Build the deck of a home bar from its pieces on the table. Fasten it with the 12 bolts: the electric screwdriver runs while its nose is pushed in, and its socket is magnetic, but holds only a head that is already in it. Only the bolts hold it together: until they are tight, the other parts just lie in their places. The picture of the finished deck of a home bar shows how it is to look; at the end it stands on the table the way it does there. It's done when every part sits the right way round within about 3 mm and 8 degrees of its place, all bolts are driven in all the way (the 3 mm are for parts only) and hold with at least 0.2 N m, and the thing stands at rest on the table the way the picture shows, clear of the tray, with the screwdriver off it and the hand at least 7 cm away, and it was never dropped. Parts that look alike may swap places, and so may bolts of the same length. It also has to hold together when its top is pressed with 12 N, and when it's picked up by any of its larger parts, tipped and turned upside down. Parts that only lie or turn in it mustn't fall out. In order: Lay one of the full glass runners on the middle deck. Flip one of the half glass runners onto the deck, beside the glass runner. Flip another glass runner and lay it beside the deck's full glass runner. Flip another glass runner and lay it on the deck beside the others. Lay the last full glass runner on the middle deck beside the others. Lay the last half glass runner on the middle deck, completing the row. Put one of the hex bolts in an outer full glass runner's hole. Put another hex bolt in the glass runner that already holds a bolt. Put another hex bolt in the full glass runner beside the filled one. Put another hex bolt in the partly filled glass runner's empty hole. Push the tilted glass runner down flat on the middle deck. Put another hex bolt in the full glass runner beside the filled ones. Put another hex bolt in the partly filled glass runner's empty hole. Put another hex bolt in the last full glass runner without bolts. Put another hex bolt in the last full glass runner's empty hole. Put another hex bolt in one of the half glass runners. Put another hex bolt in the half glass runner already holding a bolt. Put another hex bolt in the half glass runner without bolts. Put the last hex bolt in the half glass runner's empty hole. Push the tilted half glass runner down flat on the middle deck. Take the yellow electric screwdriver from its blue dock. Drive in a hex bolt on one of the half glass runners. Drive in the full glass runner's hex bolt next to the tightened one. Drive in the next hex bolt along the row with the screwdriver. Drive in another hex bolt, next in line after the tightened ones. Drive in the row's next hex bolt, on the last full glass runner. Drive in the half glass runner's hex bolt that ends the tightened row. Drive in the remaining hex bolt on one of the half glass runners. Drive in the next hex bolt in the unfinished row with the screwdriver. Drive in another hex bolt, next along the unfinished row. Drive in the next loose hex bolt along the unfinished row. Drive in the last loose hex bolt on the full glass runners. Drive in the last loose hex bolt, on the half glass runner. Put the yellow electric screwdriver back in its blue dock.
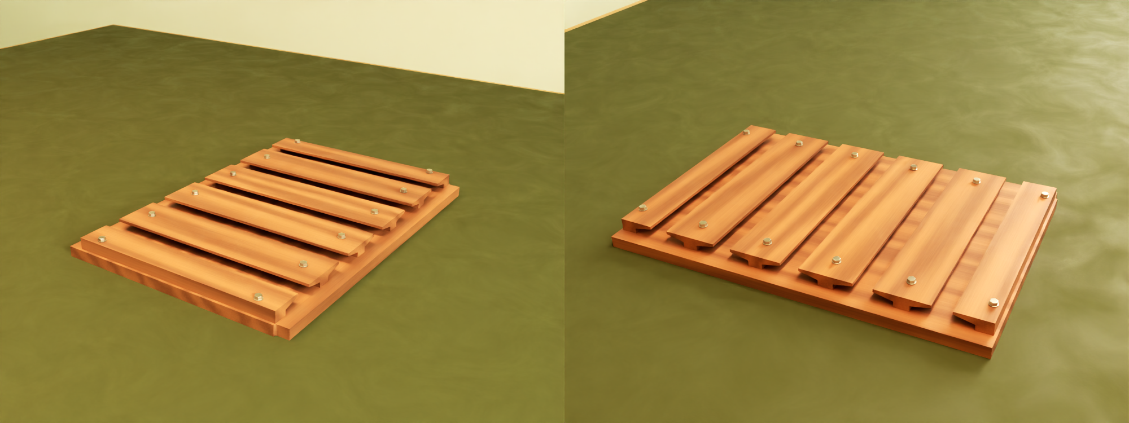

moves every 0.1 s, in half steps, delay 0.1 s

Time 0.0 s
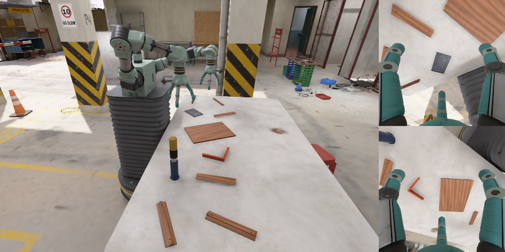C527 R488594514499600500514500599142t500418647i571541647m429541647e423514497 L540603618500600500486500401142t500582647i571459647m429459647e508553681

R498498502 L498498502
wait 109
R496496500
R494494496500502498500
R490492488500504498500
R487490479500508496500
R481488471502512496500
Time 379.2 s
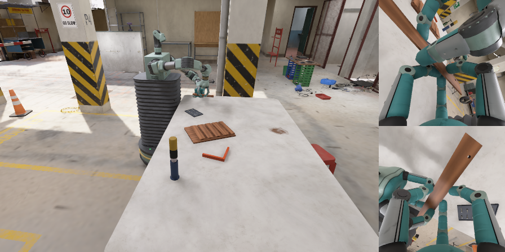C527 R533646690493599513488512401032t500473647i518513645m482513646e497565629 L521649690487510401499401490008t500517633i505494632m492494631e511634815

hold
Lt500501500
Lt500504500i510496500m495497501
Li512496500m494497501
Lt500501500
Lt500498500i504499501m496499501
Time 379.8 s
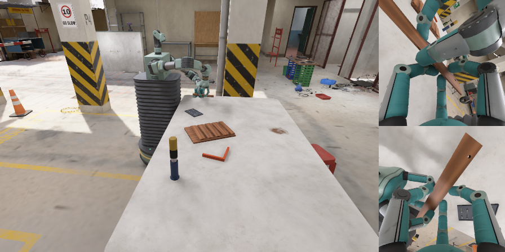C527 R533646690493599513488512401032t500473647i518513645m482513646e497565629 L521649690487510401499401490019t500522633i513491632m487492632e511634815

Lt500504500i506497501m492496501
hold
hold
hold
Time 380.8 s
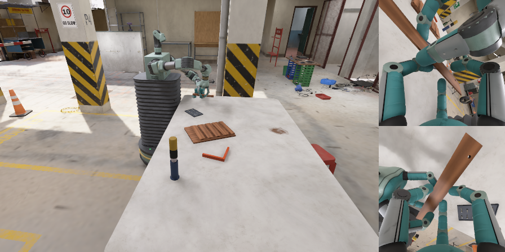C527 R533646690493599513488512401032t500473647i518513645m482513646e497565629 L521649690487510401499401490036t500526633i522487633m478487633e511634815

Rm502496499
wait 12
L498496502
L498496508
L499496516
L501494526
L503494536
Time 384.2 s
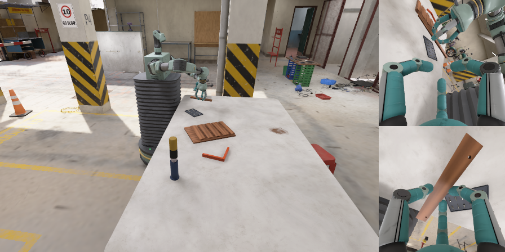C527 R527647667495599512471510405032t500473647i517513645m482513646e482566613 L525641717487510401499401490036t500526633i522487633m478487633e503626839

R470500405498522500500
R472502405498522500500
R474502405496522500500
R476504405496522500500
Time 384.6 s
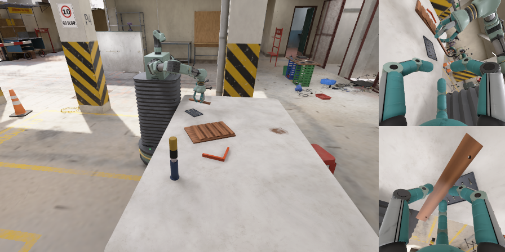C527 R523648653496599512460510409032t500473647i517513645m482513646e471567605 L525641717487510401498401490036t500526633i522487633m478487633e503626838

R474504405496520500500
R474504405496520500500e439524468
R474502405498522500500
R476502405498522500500
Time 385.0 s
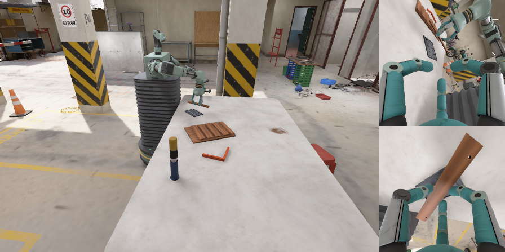C527 R519649638498599511450508414032t500473647i517513645m482513646e461569599 L525641717487510401499401490036t500526633i522487633m478487633e503626838

R476502405498522500500
R474502405496522502500
R472500405496522502500
R472498405496522500500i499496499e451524484
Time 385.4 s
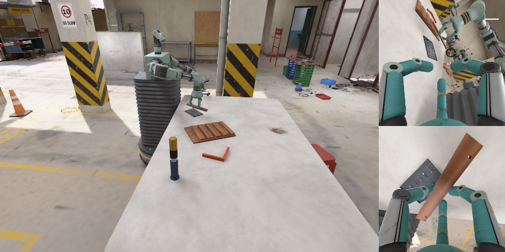C527 R516650624499599510440508420032t500473647i517513645m482513646e452572595 L525641717487510401499401490036t500526633i522487633m478487633e503626838

R472498405498522500500 L498496502
R472498405498522500500
R472500405496522500500
R472500405496522500500
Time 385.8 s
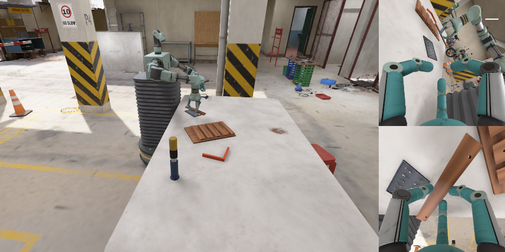C527 R512650609500600509431507428032t500473647i518513645m482513646e443576593 L525641717487510401499401490036t500526633i522487633m478487633e503626838

R472500407496522500500m502496498
R472500407496520500500
R470500405498522502500
R472500405498522500500i498496499
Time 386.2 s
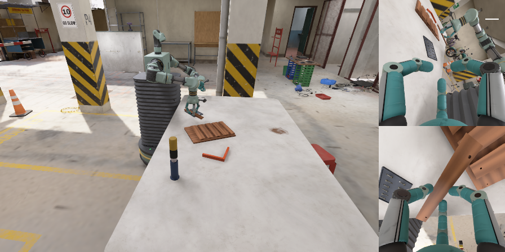C527 R508651594501600508423506436031t500473647i518513645m482513645e438577592 L525641717487510401499401490036t500526633i522487633m478487633e503626838

R472500405498522500500
R472500407496522500500
R472500407496520500500
R472502407496522500500
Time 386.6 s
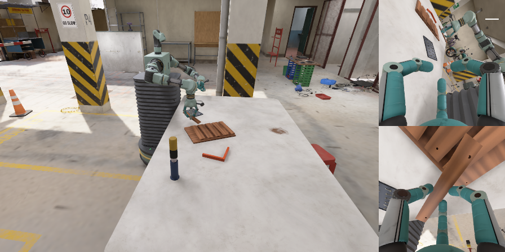C527 R504651579501600507417505445031t500473647i517513645m482513645e435579591 L525641717487510401499401490036t500526633i522487633m478487633e503626838

R472504407496522500500
R473506411496520500500
R477508417496520500500
R481510423496518500500
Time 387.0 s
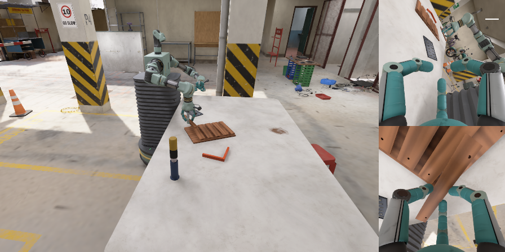C527 R500652565502600506411504455031t500473647i517513645m482513645e435580591 L525641717487510401499401490036t500526633i522487633m478487633e503626838

R483512431498516500500
R482516439498514500500
R484516447498512500500
R486518457498510500500
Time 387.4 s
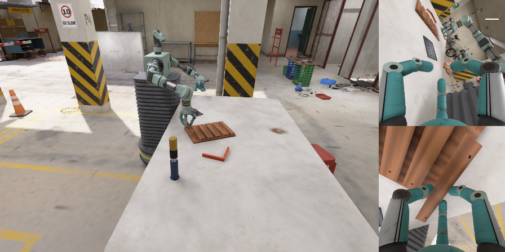C527 R497655554502600505407504463031t500473647i517513645m482513645e440581592 L525641717487510401499401490036t500526633i522487633m478487633e503626838

R487516465498508500500
R491516476498506500500
R493514484
R494514492
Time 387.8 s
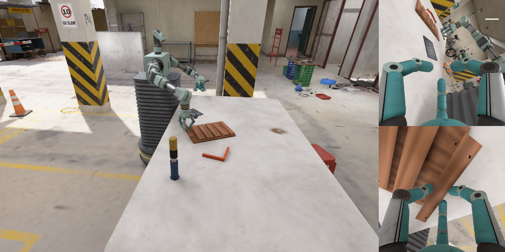C527 R495658547502600504406504467031t500473647i517513645m482513645e444583593 L525641717487510401499401490036t500526633i522487633m478487633e503626838

R496510496
R498506500
hold
hold
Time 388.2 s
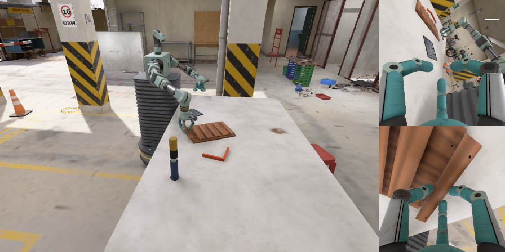C527 R495660546503600504405504468031t500473647i517513645m482513645e446584593 L525641717487510401499401490036t500526633i522487633m478487633e503626838

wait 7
R502498504
R506502506
R516506509498502498500
R522510513498502496500
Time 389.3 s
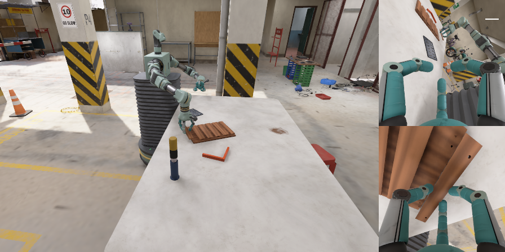C527 R495661546503600503405503468031t500473647i517513645m482513645e446584593 L525641717487510401499401490036t500526633i522487633m478487633e503626838

R527512515496502494500
R527514515
R522514513498500496500
R516514509
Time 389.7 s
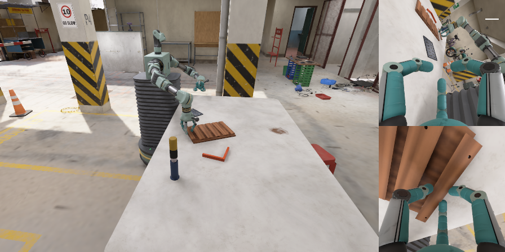C527 R500664547505600502405505469031t500473647i517513645m482513645e448585594 L525641717487510401499401490036t500526633i522487633m478487633e503626838

R508510506
R502506506
hold
R498498504
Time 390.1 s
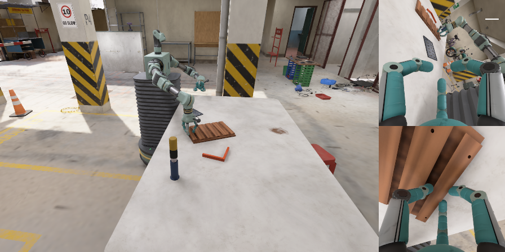C527 R501666548505600502405506469031t500473647i517513645m482513645e449586594 L525641717487510401499401490036t500526633i522487633m478487633e503626838

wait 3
Rm502496499
hold
hold
R498496504
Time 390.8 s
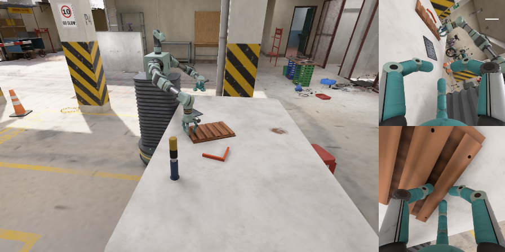C527 R501666548506600502405506469031t500473647i517513645m482513645e449587594 L525641717487510401499401490036t500526633i522487633m478487633e503626838

R498498504498500498500
R498500504
R498502502
R498504502500500498500
hold
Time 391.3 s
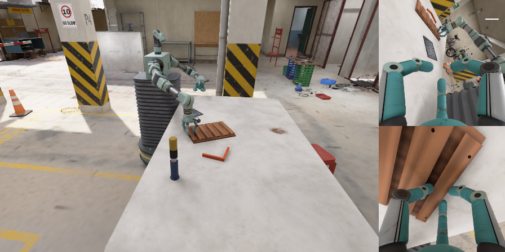C527 R501666548506600501405507469031t500473647i517513645m482513645e448587594 L525641717487510401499401490036t500526633i522487633m478487633e503626838

hold
hold
hold
hold
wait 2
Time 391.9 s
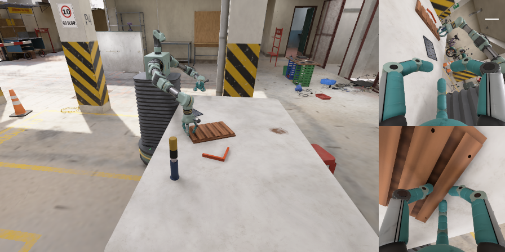C527 R502667548507600502405507469031t500472647i517513645m482513645e448587594 L525641717487510401499401490036t500526633i522487633m478487633e503626838

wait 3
R496498502t500505498i501497500m499498500
Rt500501499i505500501m495500501
R494498502t500497499i509502501m491502501
Ri509503502m491502502
R494500502t500498500i509503502m491503502
R496498502i504501501m496502501
R496494508i501500500m500501500
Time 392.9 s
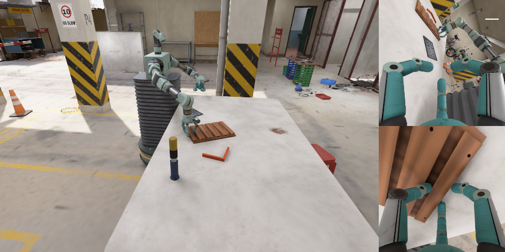C527 R501667548507600502405507469044t500469646i526515647m474515647e448587594 L525641717487510401499401490036t500526633i522487633m478487633e503626838

R493494514m501500500
R491492524
R489492532t500501500
R486490540
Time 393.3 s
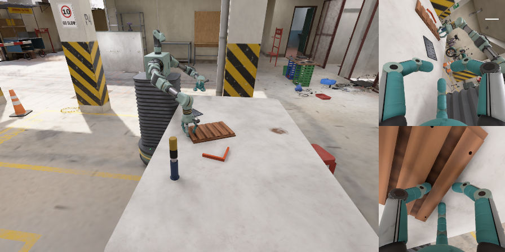C527 R501667549507600502405507469046t500468647i527515647m473516647e446586593 L525641717487510401499401490036t500526633i522487633m478487633e503626838

R484488541
R484486541
R487484538
R489480526
